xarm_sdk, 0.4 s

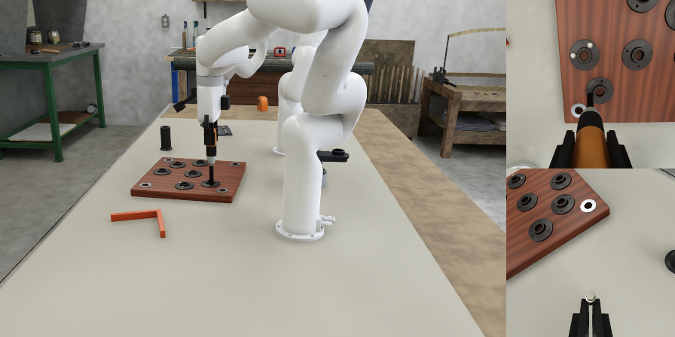R 383 -314 122, 22 55 -81, 78 -59 -19, 3. L 316 108 189, -1 -1 -100, -11 -99 1, 31. Camera 164 1414 565, 2 -94 -34, -100 -3 2
right.set_servo_cartesian([383.1, -313.6, 122.3, -166.8, -34.0, 45.6])
right.set_gripper_position(29)
left.set_servo_cartesian([315.5, 107.7, 189.0, 179.4, 0.3, -6.2])
left.set_gripper_position(293)

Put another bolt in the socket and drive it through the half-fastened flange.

right.set_servo_cartesian([387.5, -243.6, 130.9, -169.6, -47.8, 57.1])
right.set_gripper_position(0)
left.set_servo_cartesian([313.6, 108.9, 181.9, 179.4, 0.3, -6.3])
left.set_gripper_position(187)
